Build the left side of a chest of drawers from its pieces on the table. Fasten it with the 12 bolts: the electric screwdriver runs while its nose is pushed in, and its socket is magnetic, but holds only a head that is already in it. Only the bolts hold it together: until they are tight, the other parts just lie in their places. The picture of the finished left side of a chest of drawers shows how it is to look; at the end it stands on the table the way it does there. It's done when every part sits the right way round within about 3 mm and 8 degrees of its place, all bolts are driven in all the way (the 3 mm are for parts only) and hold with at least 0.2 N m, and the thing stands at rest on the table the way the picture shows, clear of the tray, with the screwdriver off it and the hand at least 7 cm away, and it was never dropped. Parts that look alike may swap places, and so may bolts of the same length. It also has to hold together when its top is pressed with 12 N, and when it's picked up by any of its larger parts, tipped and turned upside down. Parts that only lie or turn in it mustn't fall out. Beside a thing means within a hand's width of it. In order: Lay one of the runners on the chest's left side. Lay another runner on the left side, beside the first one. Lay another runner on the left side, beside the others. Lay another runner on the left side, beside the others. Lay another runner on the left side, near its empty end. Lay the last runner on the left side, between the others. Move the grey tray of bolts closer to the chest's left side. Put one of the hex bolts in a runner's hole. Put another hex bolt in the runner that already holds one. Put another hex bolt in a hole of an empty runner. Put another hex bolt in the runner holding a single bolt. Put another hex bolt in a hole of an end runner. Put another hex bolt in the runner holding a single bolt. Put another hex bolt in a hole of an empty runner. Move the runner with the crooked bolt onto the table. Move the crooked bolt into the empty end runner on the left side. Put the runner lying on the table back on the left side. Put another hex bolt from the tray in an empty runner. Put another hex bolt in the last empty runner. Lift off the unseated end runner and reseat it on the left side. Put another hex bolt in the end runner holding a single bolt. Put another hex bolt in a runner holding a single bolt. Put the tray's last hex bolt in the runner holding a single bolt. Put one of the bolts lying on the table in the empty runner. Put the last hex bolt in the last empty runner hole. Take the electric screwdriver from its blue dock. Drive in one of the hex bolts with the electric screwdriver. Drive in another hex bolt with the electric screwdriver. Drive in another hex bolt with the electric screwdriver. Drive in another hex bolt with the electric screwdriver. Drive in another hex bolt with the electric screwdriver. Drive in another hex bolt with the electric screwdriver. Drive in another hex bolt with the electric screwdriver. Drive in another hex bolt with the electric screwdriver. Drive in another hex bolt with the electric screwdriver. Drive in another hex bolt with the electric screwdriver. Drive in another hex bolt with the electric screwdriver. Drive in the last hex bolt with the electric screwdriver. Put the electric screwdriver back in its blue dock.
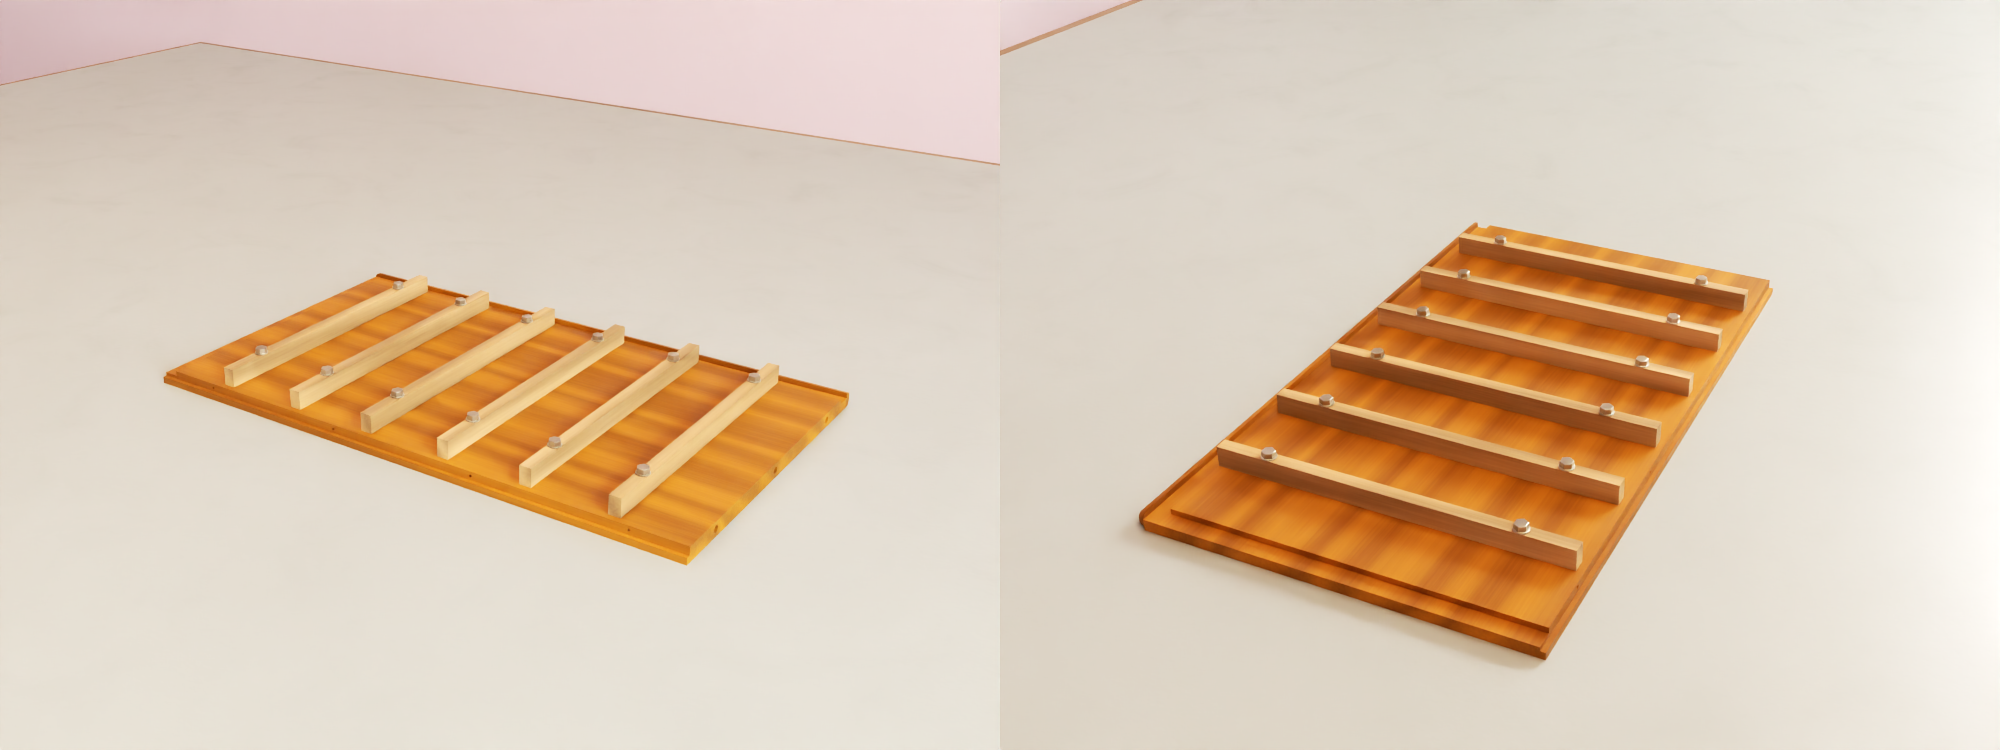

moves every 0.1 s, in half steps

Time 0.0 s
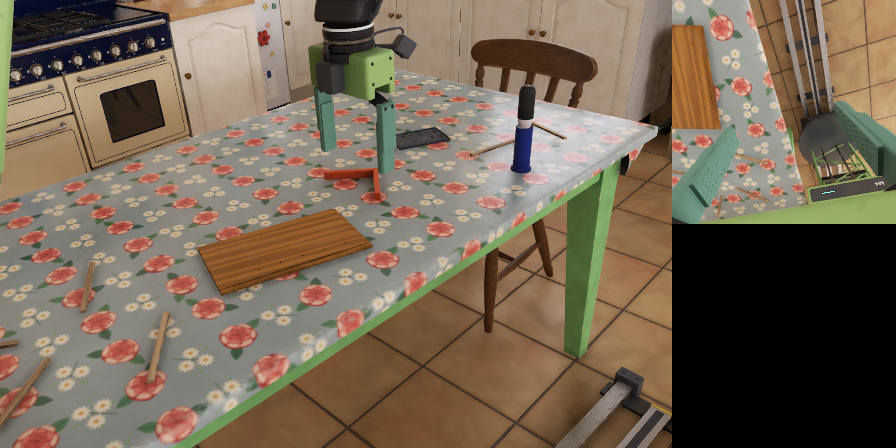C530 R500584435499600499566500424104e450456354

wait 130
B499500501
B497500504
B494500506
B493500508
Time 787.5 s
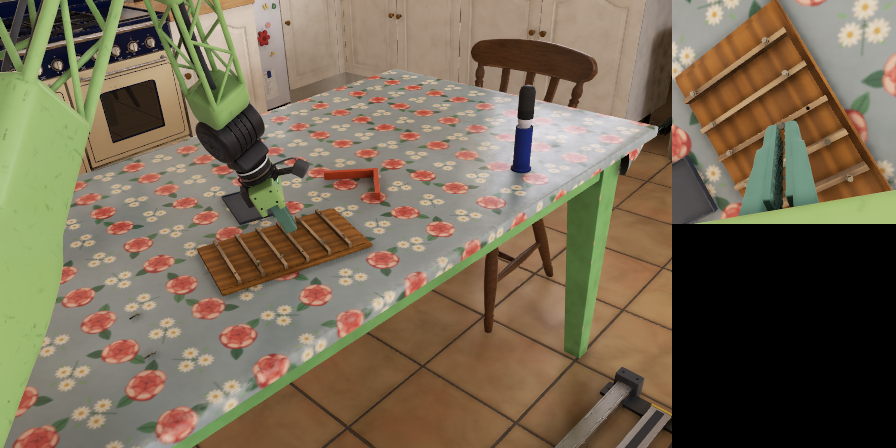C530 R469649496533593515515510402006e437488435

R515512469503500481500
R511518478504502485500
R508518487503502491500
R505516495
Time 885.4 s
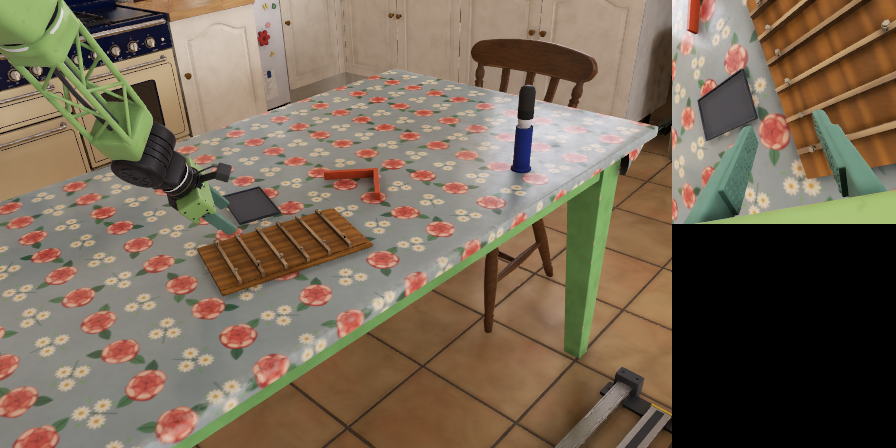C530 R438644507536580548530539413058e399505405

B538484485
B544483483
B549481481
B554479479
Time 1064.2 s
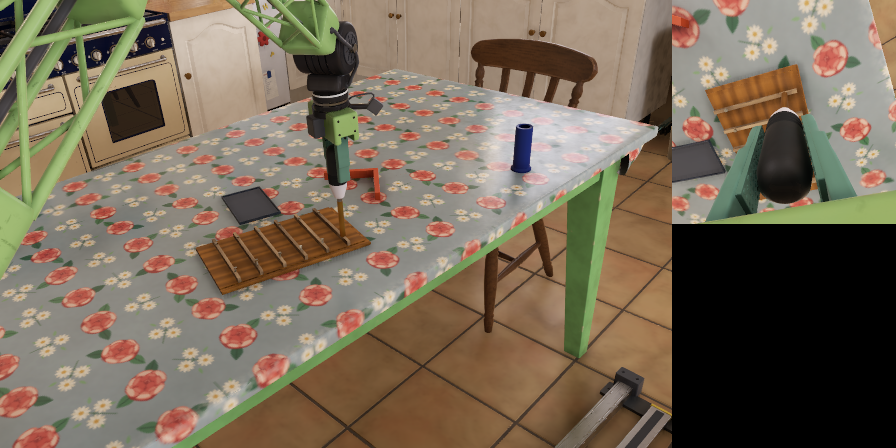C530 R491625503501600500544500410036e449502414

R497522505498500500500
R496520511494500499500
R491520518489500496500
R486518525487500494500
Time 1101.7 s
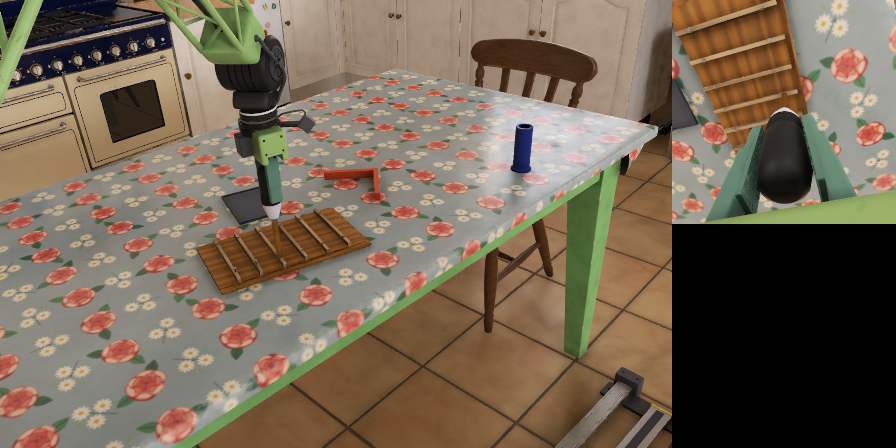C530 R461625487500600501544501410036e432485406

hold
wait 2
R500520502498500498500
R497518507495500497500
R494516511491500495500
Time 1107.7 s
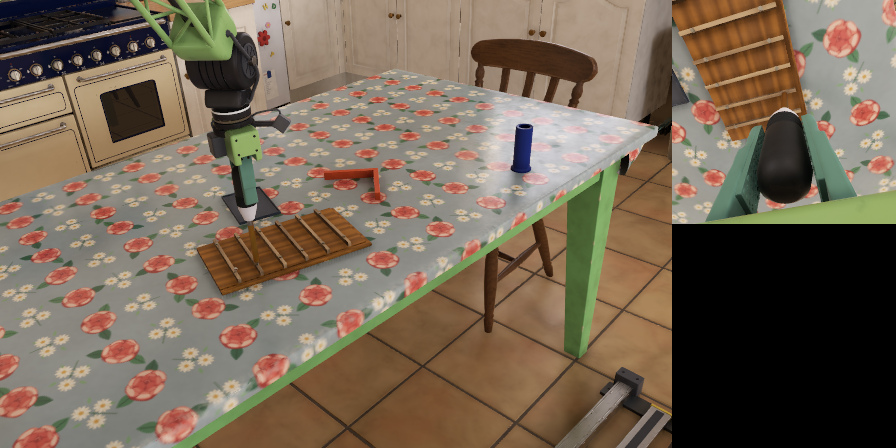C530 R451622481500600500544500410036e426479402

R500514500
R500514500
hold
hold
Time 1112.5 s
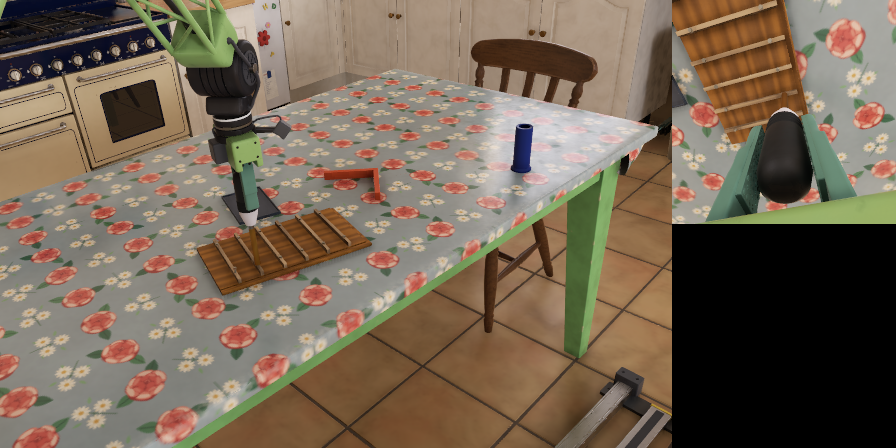C530 R451625482500600501544501410036e426481403

hold
R500520498
hold
hold
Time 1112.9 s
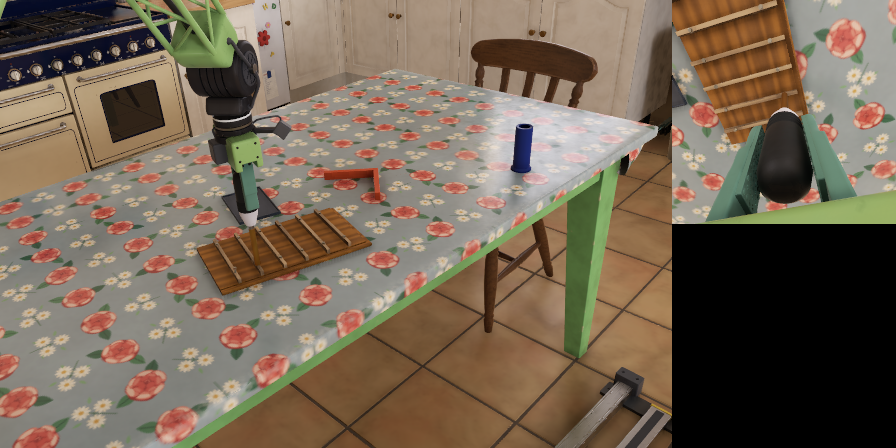C530 R451625482500600501544501410036e426481403

hold
R500520500
hold
hold
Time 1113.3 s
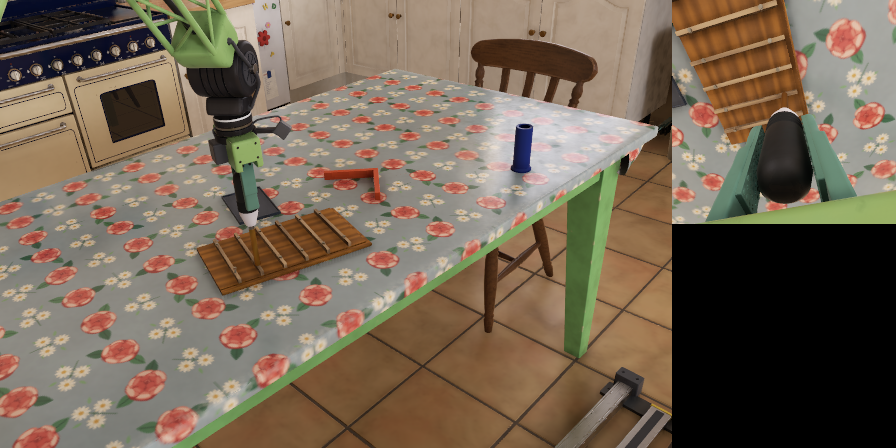C530 R451625482500600501544501410036e426481403

R500520498
hold
hold
R500522500
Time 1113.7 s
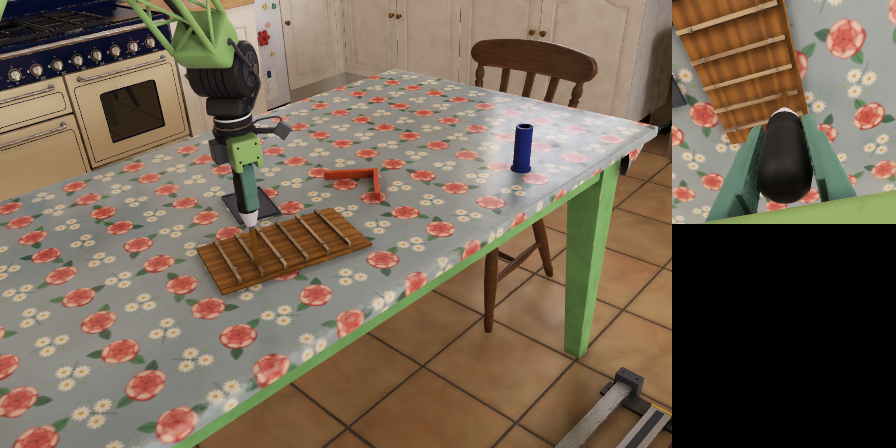C530 R451625481500600501544501410036e426481403

hold
hold
hold
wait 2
R498520500
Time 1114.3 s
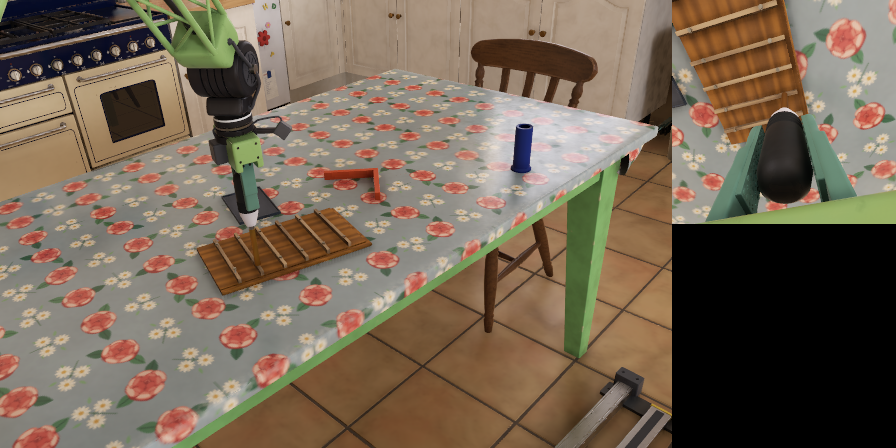C530 R451625482500600501544501410036e426481403

R496518503496500499500
R493514509491500495500
R491512518485500494500
R488510524483500493500
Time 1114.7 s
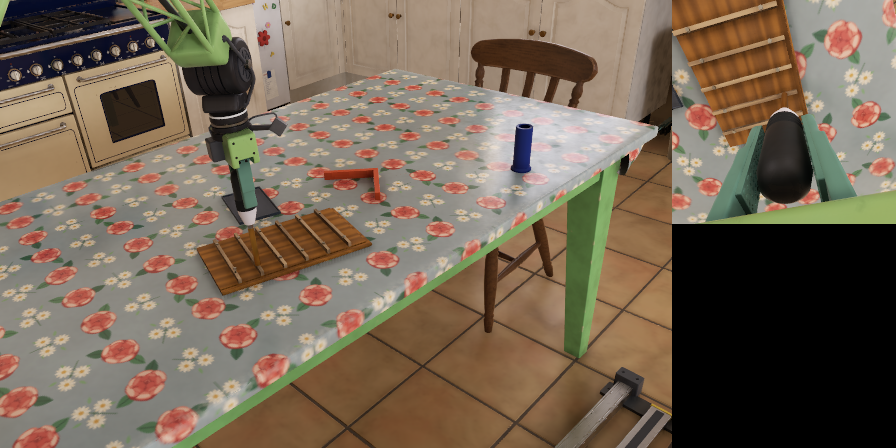C530 R450625483504600494544493410036e424483406

R484510527483500493500
R482510527483500493500
R484514529483500495500
R486516527485500496500
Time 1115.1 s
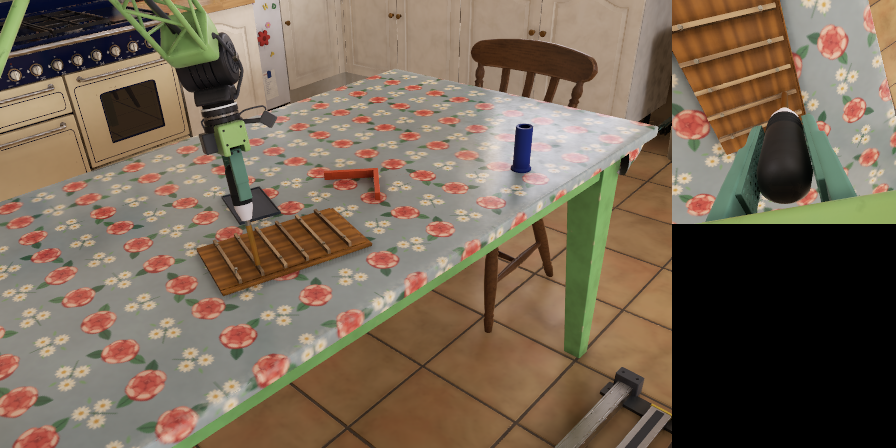C530 R448625489513596477542473413036e419492416

R488514524489500496500
R489512520491500497500
R492508513498500500500
R497502505503500504500
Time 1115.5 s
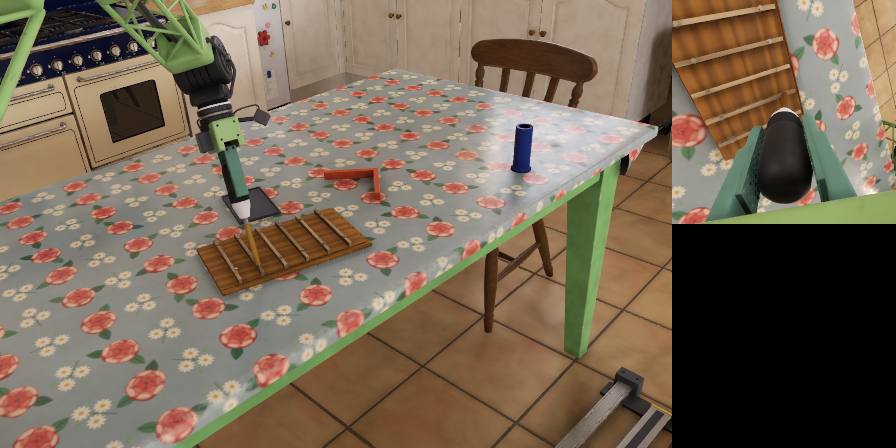C530 R446626492518592466540462417036e416500422

R498492500
R498484498507500505500
R495474495509500505500
R490470489513500506500
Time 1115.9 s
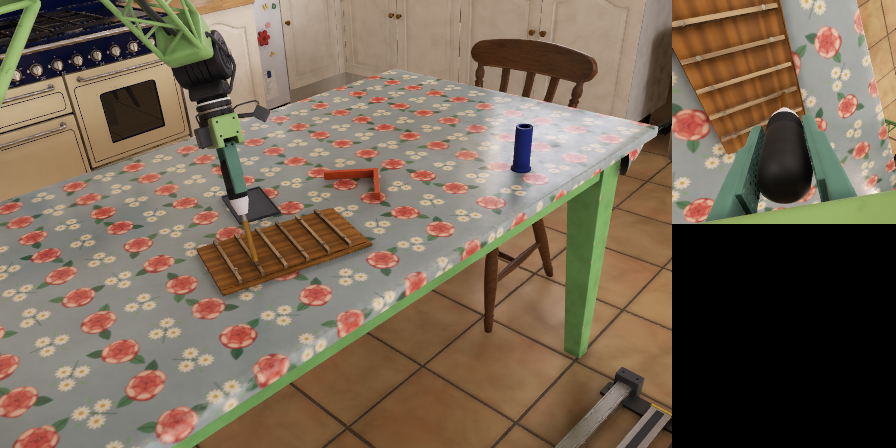C530 R445624492516594470542466416036e417496419

R486468474522502511500
R482470460527500514500
R479476455531500515500
R477484457529500516500
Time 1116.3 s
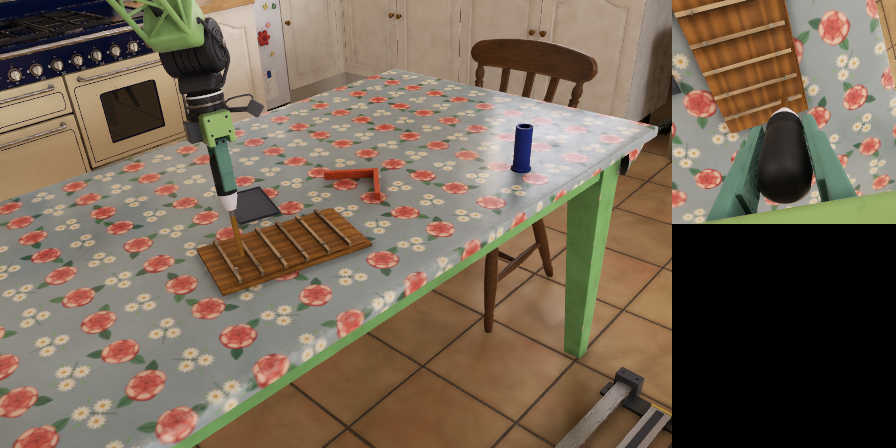C530 R441618485507599488544486411036e417481406

R482488464522500513500
R488490476515500508500
R494496489507500505500
hold
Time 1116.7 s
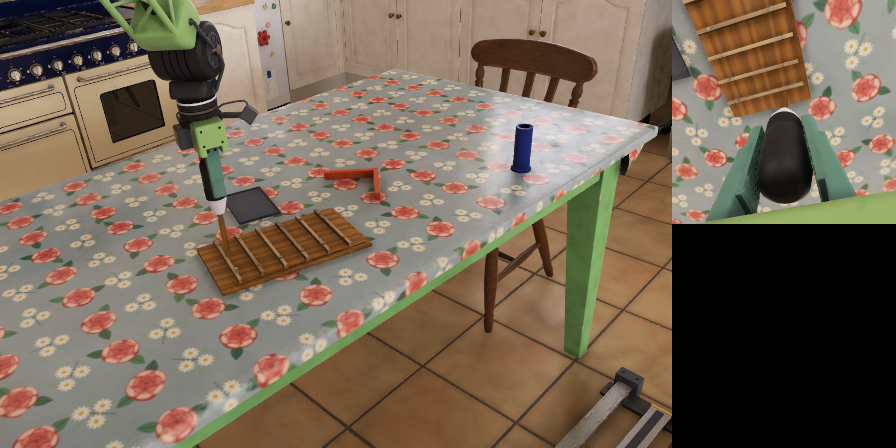C530 R439617479501600500544500410036e418474398

hold
hold
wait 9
R502500498
R503504493
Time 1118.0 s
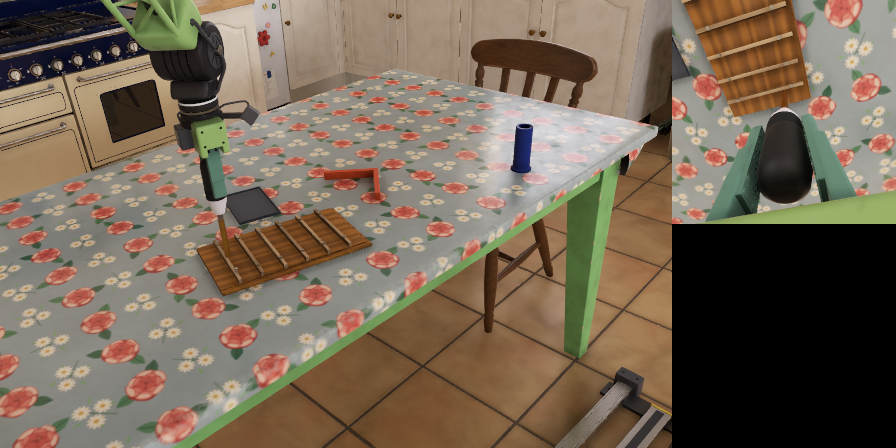C530 R439617479500600500544500410036e418474398

R510510488
R518512485
R518512485
R511510490
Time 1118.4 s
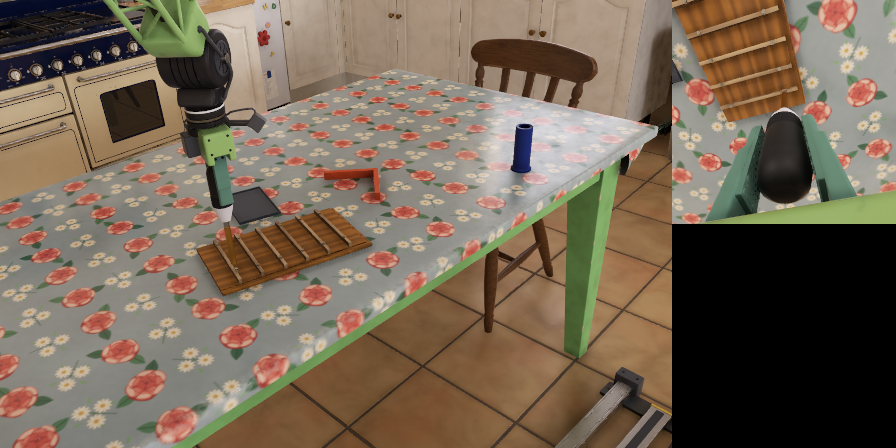C530 R442620476500600500544501410036e420474398

R503510495
R500508498
R498506498
R498504500
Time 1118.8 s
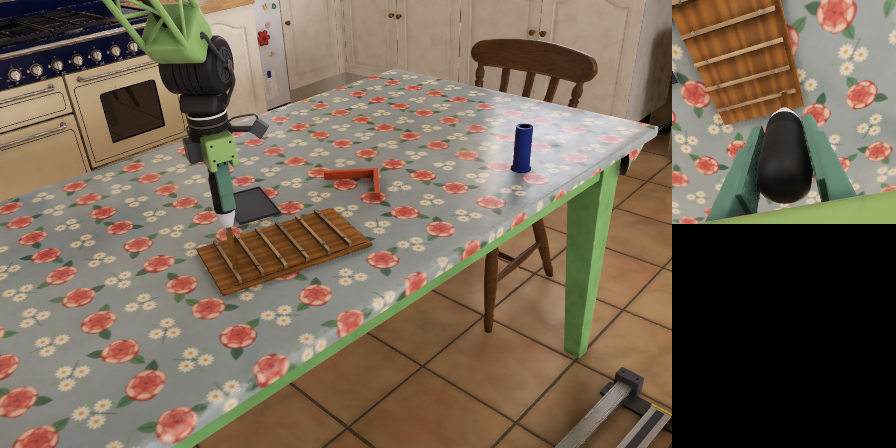C530 R442622476500600500544500410036e421475399

R498502500
R496502501
R496502501
R496506501
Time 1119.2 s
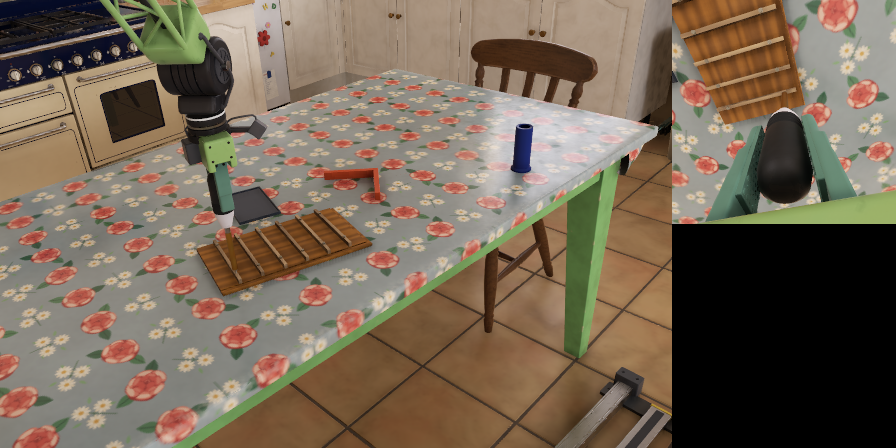C530 R442622476500600501544501410036e420475399

R498510500
R500512500
R500512500
R500512500
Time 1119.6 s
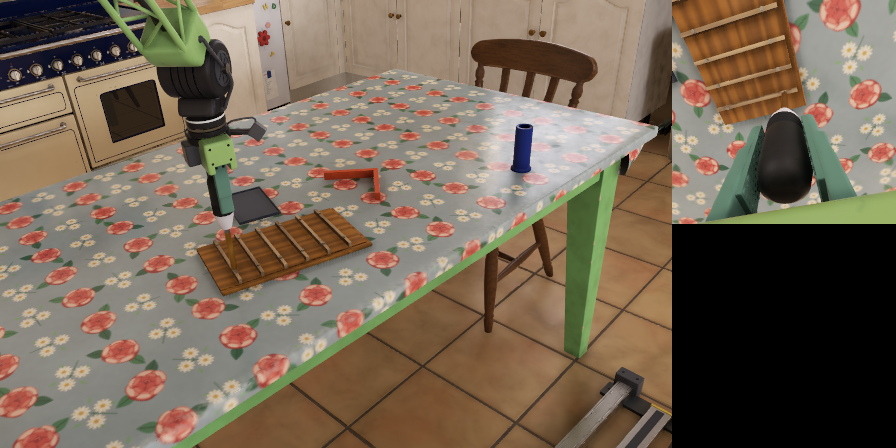C530 R442623476500600501544501410036e420475399

hold
hold
hold
hold
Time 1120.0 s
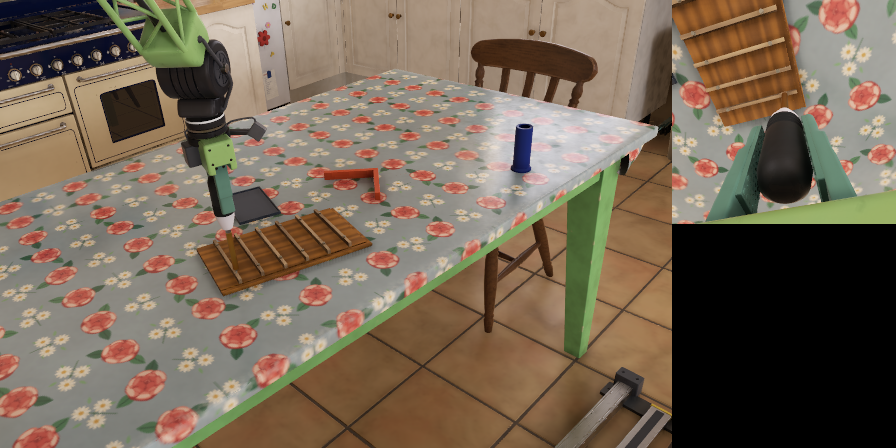C530 R442623476501600501544500410036e420476400

hold
hold
hold
hold
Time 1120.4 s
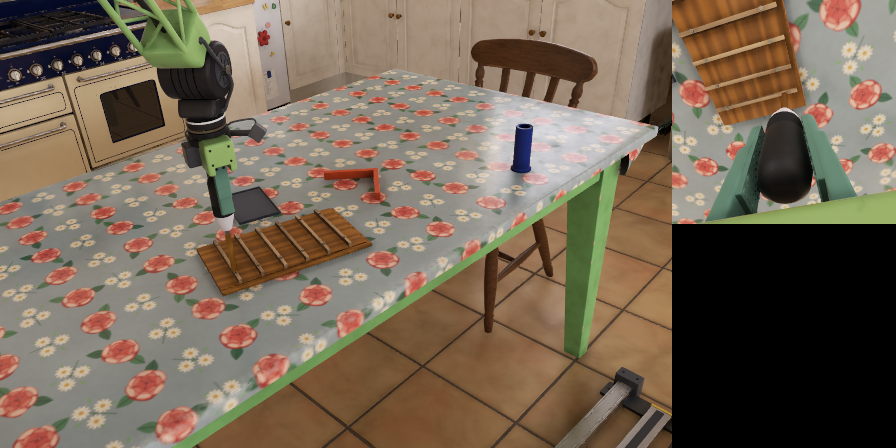C530 R441624476500600501544501410036e420476400

hold
hold
R500508500
hold
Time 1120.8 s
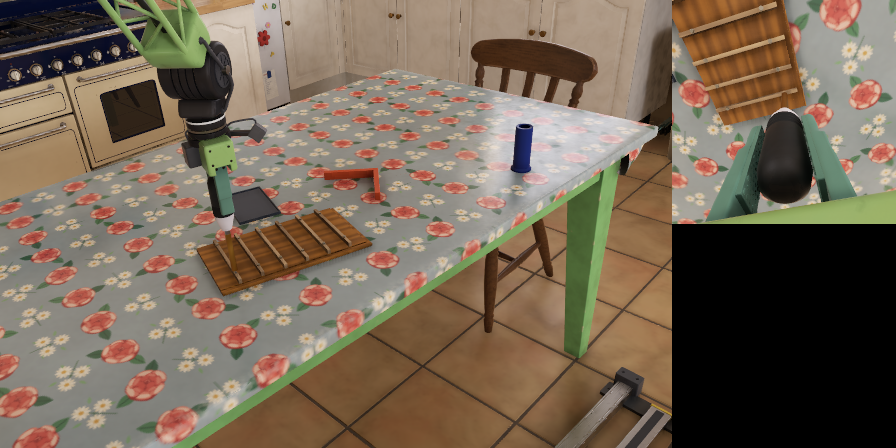C530 R441624476500600501544501410036e421476400

hold
hold
R500508500
hold
